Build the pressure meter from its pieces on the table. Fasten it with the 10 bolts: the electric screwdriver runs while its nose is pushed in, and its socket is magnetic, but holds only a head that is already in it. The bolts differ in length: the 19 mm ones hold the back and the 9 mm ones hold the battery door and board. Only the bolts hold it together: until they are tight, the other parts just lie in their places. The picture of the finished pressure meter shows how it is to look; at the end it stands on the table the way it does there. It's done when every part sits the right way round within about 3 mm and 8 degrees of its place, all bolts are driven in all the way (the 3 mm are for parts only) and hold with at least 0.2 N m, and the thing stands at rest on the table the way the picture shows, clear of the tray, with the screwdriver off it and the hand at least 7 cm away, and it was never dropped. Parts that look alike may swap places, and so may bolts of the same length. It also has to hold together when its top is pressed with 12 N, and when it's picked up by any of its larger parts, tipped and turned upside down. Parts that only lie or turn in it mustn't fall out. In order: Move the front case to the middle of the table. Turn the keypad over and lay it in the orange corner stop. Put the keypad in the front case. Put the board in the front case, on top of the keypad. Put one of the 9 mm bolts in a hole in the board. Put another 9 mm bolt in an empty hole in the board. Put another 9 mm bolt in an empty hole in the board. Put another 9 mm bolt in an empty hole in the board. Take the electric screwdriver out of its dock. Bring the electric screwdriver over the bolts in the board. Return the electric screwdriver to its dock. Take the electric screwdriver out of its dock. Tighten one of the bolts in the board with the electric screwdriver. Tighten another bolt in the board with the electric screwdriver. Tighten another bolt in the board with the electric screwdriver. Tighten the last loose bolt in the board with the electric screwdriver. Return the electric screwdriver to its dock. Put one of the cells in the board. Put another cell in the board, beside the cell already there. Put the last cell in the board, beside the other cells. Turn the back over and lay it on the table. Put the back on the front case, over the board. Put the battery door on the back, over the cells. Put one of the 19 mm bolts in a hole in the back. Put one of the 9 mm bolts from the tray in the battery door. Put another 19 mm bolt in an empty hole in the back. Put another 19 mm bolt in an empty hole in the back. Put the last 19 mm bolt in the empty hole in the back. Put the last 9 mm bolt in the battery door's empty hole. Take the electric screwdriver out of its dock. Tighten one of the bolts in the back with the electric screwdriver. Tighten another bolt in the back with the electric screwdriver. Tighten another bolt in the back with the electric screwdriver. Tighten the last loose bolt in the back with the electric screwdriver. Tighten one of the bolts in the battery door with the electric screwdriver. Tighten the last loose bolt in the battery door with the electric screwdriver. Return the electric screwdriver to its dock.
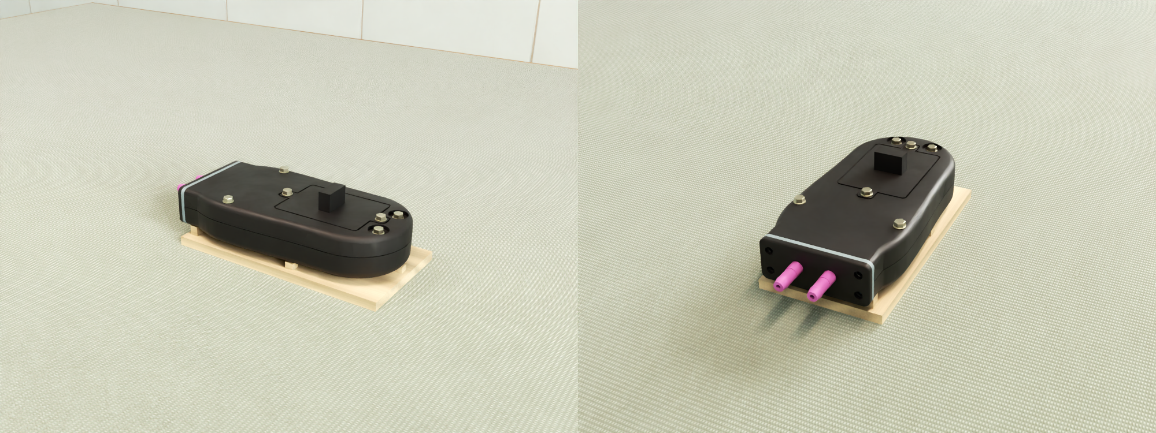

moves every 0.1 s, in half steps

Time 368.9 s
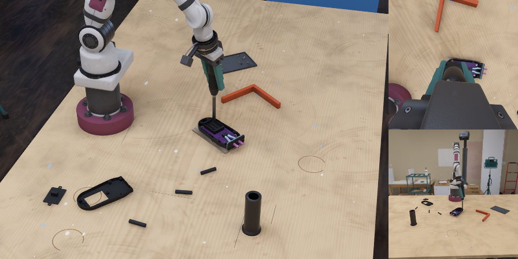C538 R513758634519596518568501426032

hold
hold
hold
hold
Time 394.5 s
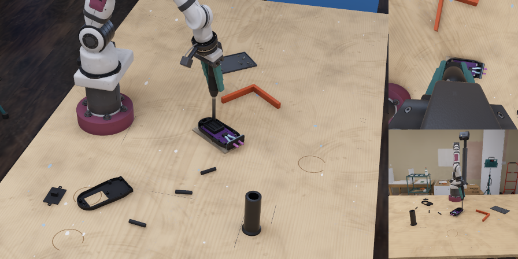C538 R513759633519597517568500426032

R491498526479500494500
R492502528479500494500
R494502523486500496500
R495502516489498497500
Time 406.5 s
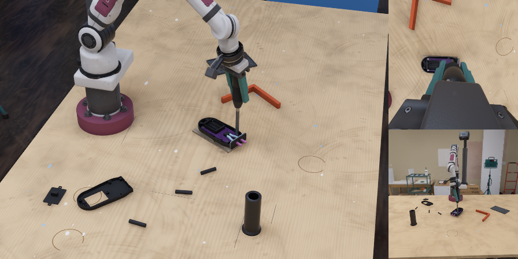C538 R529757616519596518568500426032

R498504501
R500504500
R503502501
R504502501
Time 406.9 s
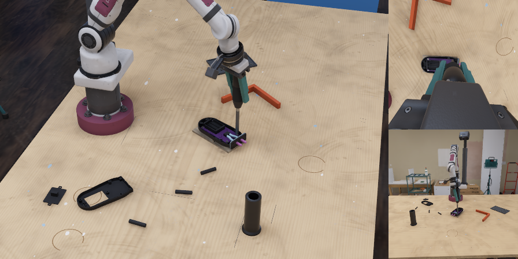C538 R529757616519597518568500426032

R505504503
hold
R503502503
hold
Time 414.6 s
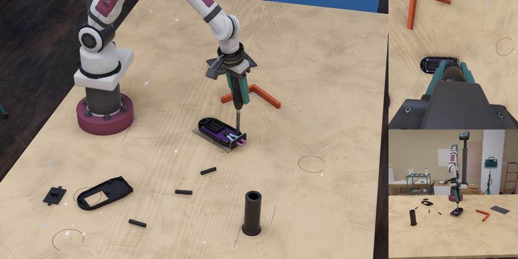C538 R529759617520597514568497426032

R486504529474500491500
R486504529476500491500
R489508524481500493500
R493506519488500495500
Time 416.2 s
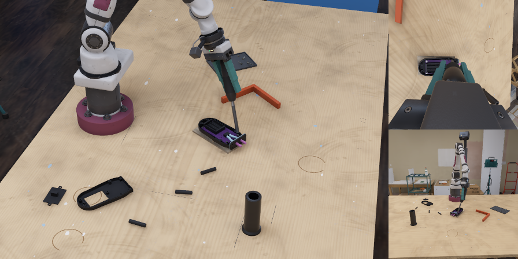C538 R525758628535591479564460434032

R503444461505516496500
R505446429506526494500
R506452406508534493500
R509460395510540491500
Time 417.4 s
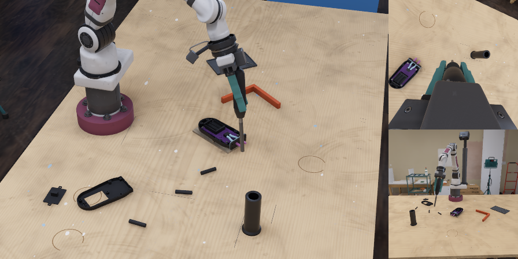C538 R528735572531591473479479404032

R506482383514552490500
R508480382513550488500
R507484387511546488500
R507490393508542491500
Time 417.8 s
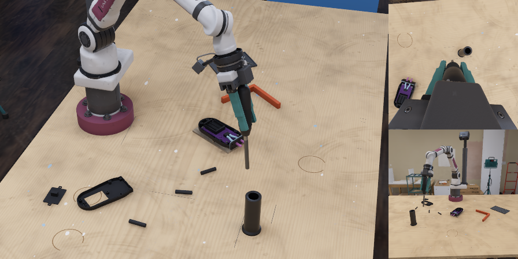C538 R529732548528592473446492416031

R505492402506534492500
R505494415504526492500
R504506438503518495500
R501520464501512497500
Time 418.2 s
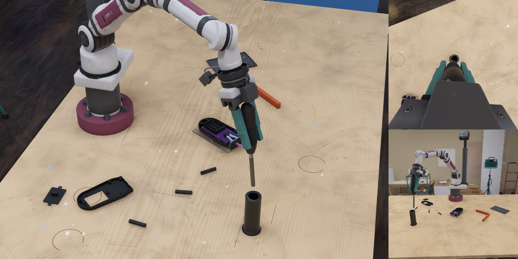C538 R531732532527592473431499428032

R498518482499508498500
R500508494
hold
hold
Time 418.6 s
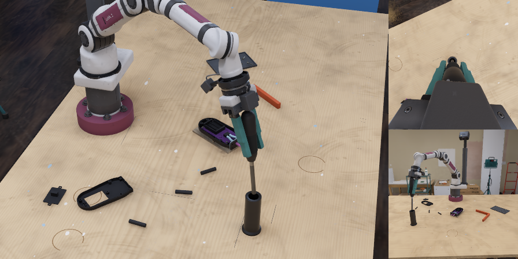C538 R531734529527592472429499430032

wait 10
R498500501
R499516498503500501500
R503538495505500503500
R504550492506500505500
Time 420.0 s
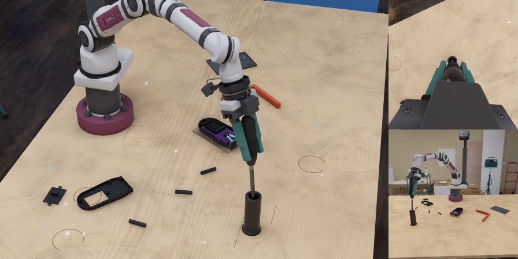C538 R531738529526593473429500430032

R504550492506500505500
R505546494506500505500
R505544496503500503500
R505540496503498503500
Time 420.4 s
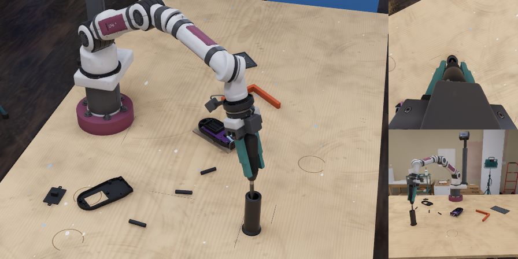C538 R532749528523595477429500430032

R503538497503500503500
R503534495503500503500
R503532497503500503500
R503528497503500503500
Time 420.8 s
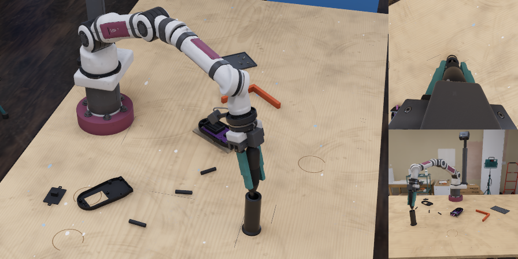C538 R532757527520596480429500430032

R503524497503500501500
R503522497503500501500
R501520497503500501516
R501512497
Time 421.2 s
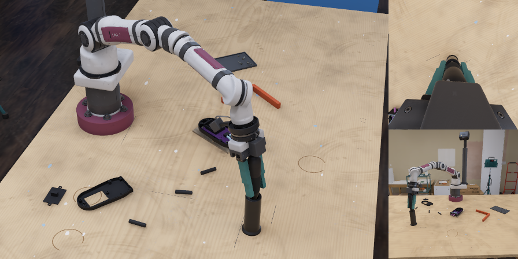C538 R533762526519596481429500430032

R499506498
hold
hold
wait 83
R490498509
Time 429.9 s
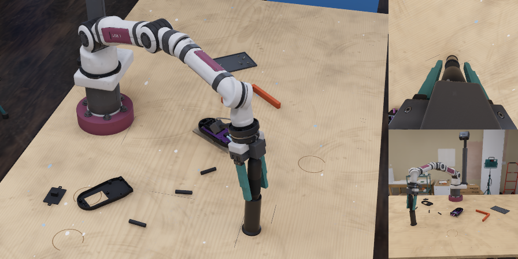C538 R533762526519596482429500430048

R478494524
R461496543503504501500
R448500562506508505506
R443514574511514507500
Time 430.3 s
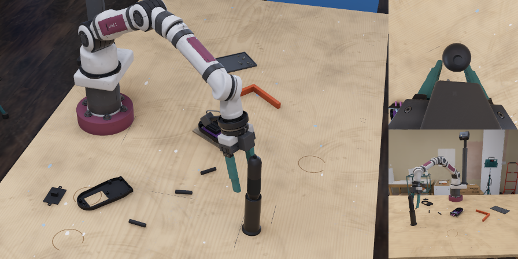C538 R526762534518597482427501432048

R445534580514518510500
R450552582517522514500
R455564583517524514500
R460568579517522514500
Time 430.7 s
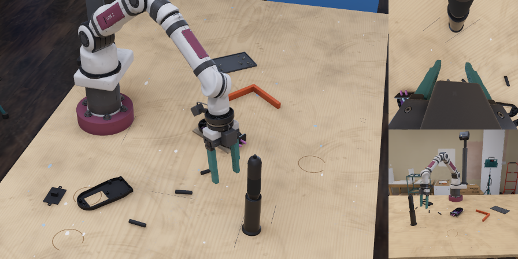C538 R515771551509599489418501443054

R464570574516520512500
R468564566514518510500
R470556559511514507500
R479544548508510506500
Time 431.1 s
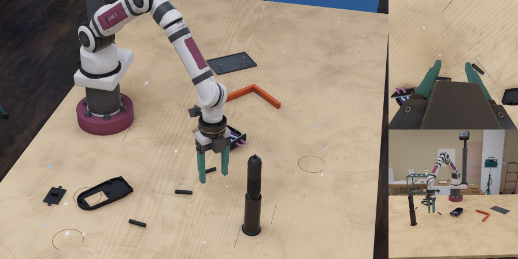C538 R509785565501600497411500455054

R489532539
R498520526503502501500
R499508511
hold
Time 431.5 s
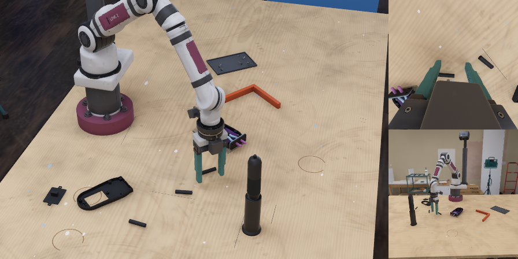C538 R507789571500600499410499457054

hold
hold
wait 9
R500504519
R498506547503500501500
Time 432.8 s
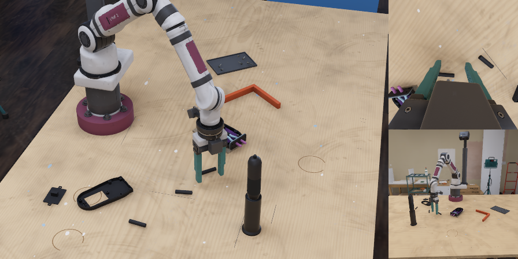C538 R507790572500600500410500457054

R498508555
R499508544
R498508526
R497506511
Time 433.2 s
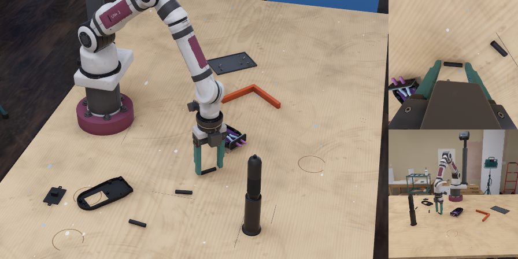C538 R507791581499600500410499457054

R499504504
R501504502
R500504500
R500504500500500500460
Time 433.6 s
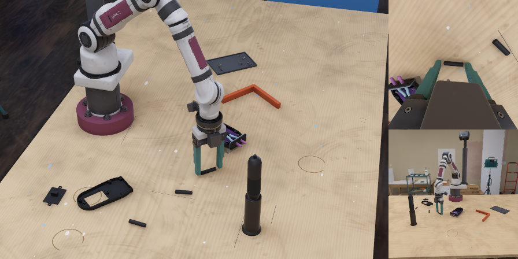C538 R507792582499600501410500457054

R500502500500500500460
R500502500500500500460
R500500500500500500460
R500500500500500500490
R500500500500500500490
R500500500500500500490
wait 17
R500496500
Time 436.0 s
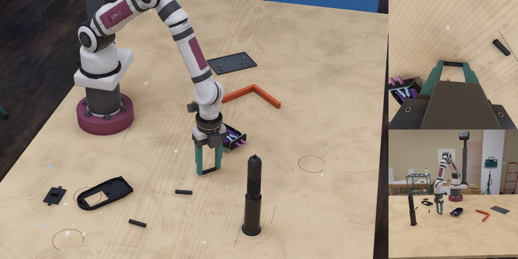C538 R507792582499600501410500457044

R499476503500492500500
R500454506500480500500
R503452524500462500500
R505464542501448502500
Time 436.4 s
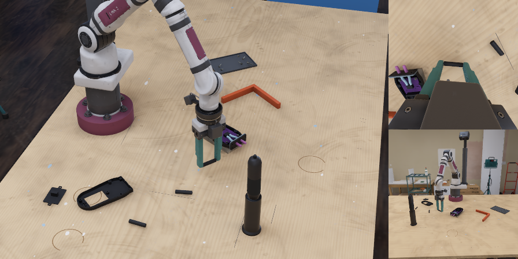C538 R507785584500600500417500444044

R505476551501440502500
R504484553502438499500
R505486551502438499500
R504486547501438502500
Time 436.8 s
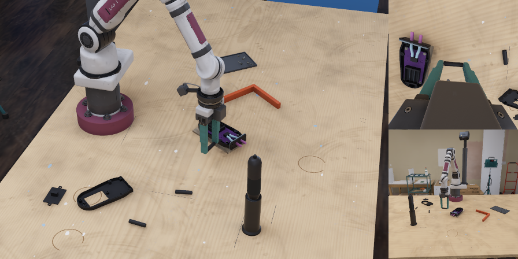C538 R508781594500600500449499414044

R503488545501438502500
R504488547502438499500
R505490549502438499500
R505492549503438501500
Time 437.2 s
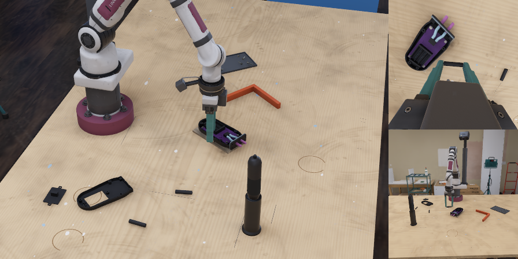C538 R509778604499600499492499400044

R505496549501438502500
R503496549500438500500
R505496551502438499500
R506498553502438499500
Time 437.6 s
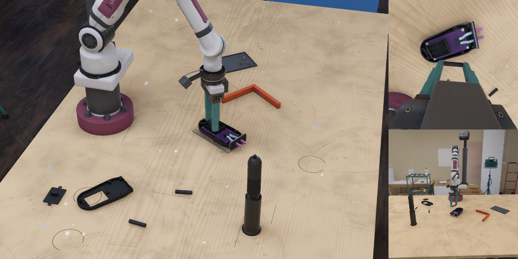C538 R510777614499600499537499407044

R508506554502440499500
R508516552502446499500
R506528532502464499500
R501532510502482499500
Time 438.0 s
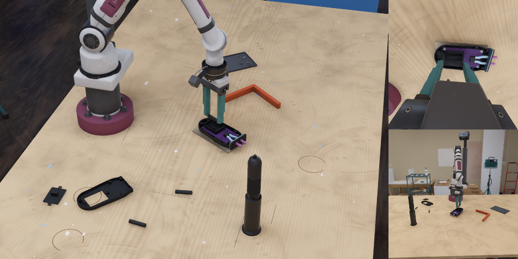C538 R511780623500600499568499427044

R500522500
R500508500500498500500
hold
hold
